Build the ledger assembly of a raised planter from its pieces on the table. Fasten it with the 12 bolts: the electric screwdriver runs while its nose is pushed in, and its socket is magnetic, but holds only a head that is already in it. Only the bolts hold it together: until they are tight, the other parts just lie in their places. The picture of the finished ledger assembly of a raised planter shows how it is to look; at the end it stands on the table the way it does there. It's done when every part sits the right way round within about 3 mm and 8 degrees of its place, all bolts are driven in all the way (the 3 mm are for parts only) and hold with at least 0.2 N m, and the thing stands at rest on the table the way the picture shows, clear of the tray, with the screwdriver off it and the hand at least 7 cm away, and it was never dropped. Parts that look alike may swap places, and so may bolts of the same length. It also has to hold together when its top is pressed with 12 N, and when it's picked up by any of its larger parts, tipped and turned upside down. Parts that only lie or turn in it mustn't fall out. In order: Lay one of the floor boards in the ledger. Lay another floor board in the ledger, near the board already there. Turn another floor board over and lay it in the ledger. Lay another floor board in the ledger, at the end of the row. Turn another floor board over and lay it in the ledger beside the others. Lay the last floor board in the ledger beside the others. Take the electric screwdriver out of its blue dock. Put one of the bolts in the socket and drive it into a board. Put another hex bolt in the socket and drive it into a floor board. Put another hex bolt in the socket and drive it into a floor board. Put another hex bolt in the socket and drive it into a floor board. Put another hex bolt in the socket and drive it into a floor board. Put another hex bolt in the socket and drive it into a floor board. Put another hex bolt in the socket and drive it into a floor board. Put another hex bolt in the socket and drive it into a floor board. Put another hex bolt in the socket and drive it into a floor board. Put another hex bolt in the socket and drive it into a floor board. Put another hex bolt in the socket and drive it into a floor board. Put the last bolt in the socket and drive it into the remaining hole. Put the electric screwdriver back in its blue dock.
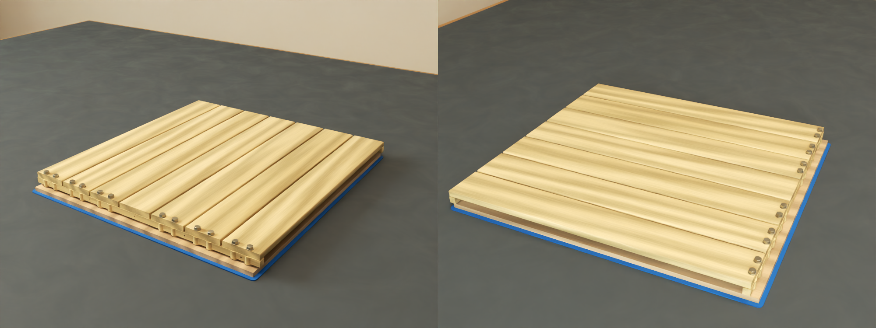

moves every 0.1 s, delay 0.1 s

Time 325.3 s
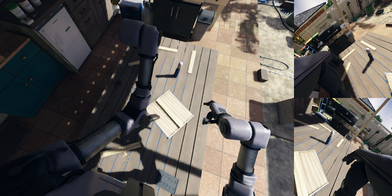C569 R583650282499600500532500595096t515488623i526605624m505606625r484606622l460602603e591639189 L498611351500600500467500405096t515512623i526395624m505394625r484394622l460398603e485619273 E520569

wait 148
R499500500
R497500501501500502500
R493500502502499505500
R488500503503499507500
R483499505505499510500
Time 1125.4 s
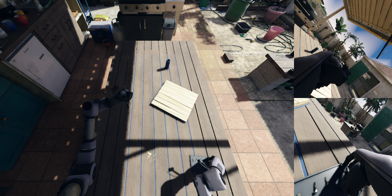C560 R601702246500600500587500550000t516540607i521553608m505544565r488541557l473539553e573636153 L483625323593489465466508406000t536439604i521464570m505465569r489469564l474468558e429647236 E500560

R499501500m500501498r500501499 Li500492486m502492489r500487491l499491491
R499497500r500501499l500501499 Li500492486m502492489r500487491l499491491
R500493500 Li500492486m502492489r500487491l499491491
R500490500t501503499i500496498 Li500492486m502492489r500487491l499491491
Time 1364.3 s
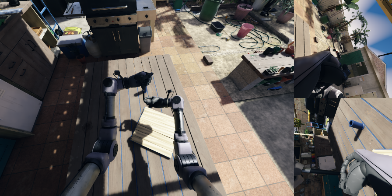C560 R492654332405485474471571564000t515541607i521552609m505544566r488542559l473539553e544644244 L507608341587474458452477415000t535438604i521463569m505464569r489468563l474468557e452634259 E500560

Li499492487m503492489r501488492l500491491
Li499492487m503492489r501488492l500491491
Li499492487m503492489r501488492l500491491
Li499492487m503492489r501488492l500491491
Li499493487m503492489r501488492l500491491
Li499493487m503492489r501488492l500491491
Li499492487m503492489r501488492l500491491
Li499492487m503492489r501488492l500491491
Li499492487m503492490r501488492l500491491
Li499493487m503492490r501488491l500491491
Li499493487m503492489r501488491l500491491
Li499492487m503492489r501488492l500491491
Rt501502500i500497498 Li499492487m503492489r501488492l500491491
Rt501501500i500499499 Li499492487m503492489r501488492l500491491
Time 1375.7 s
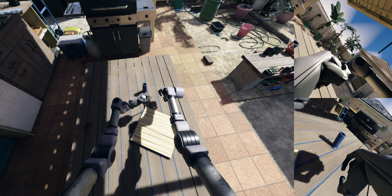C560 R532694365499600500450500587006t515532608i522561610m505544574r489540566l473537559e543627267 L507658335593489465466507406000t535438604i521463569m505464569r489468563l474468557e448640253 E500560

Li499492487m503492489r501488492l500491491
Li499492487m503492489r501488492l500491491
Li499492487m503492489r501488492l500491491
Li499493487m503492490r501488492l500491491
Li499493487m503492490r501488492l500491491
Li499493487m503492489r501488492l500491491
R500502500 L500502500i499492486m503492489r501488492l500491491
R500504500e500504500 L500504500i499492487m503492489r501488491l500491491e500503501
R500505501e500507500 L500505501i499492487m503492489r501488491l500491491e500506501
R500505500 L500504501i499492487m503492489r501488492l500491491
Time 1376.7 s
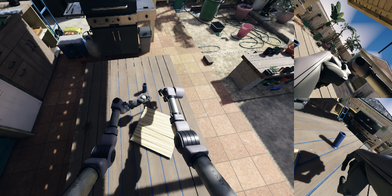C560 R532695365499600500450500587006t515532608i522561610m505544574r489540566l473537559e543627267 L507659335593489465466507406000t535438604i521463569m505464569r489468563l474468557e448640253 E500560

L500501500i499493487m503492490r501488492l500491491
L500500500i499493487m503492490r501488492l500491491
Li499492487m503492489r501488492l500491491
Li499492487m503492489r501488492l500491491
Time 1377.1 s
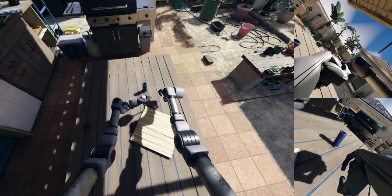C560 R532694365499600500450500587006t515532608i522561610m505544574r489540566l473537559e543627267 L507659335593489465466507406000t535438604i521463569m505464569r489468563l474468557e448639253 E500560

Li499492487m503492489r501488492l500491491
Li499493487m503492489r501488492l500491491
Li499493487m503492489r501488492l500491491
Li499492487m503492489r501488492l500491491
Li499492487m503492489r501488492l500491491
Li499492487m503492489r501488492l500491491
Li499493487m503492489r501488492l500491491
Li499493487m503492489r501488492l500491491
Li499492487m503492489r501488492l500491491
Li499492487m503492489r501488492l500491491
L500500501i499492487m503492489r501488492l500491491
L501499502i499493487m503492489r501488492l500491491
R500500501 Li499493487m503492489r501488492l500491491
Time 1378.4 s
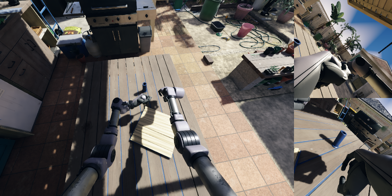C560 R532694365499600500450500587006t515532608i522561610m505544574r489540566l473537559e543627267 L507659335593489465466507406000t535438604i521463569m505464569r489468563l474468557e448639253 E500560

L501500501i499492487m503492489r501488492l500491491
L501500501i499492487m503492489r501488492l500491491
Li499492487m503492489r501488492l500491491
L501500501i499493487m503492489r501488492l500491491
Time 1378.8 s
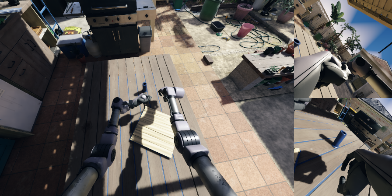C560 R532694365499600500450500587006t515532608i522561610m505544574r489540566l473537559e543626267 L508659335593489465466507406000t535438604i521463569m505464569r489468563l474468557e449639254 E500560

L501500502i499493487m503492489r501488492l500491491
Li499493487m503492489r501488492l500491491
Li499492487m503492489r501488492l500491491
Li499492487m503492489r501488492l500491491
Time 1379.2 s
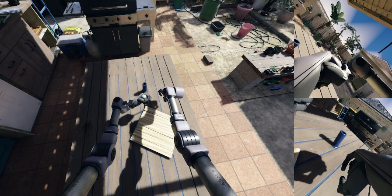C560 R532694365499600500450500587006t515532608i522561610m505544574r489540566l473537559e543626267 L508659336593489465466507406000t535438604i521463569m505464569r489468563l474468557e449638255 E500560

Li499492487m503492489r501488492l500491491
Li499493487m503492490r501488492l500491491
Li499493487m503492490r501488492l500491491
Li499493487m503492489r501488492l500491491
Li499492487m503492489r501488492l500491491
Li499492487m503492489r501488491l500491491
Li499492487m503492489r501488491l500491491
Li499493487m503492489r501488492l500491491
Li499493487m503492489r501488492l500491491
Li499492487m503492490r501488492l500491491
R500501500e500504499 L500501500i499492487m503492489r501488492l500491491e500503500
R500503500 L500503500i499492487m503492489r501488492l500491491e500505500
R500505500e500507499 L500504500i498493487m503492489r501488492l500491491e500506500
R500499500e500500500 L500500500i498493487m503492489r501488492l500491491e500500500
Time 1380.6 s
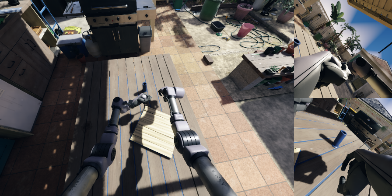C560 R532694365499600500450500587006t515532608i522561610m505544574r489540566l473537559e543627267 L508659336593489465466508406000t535438604i521463569m505464569r489468563l474468557e449638254 E500560

R500497500 Li498493487m503492489r501488492l500491491
Li499492487m503492490r501488492l500491491
Li499492487m503492490r501488492l500491491
Li498492487m503492489r501488492l500491491
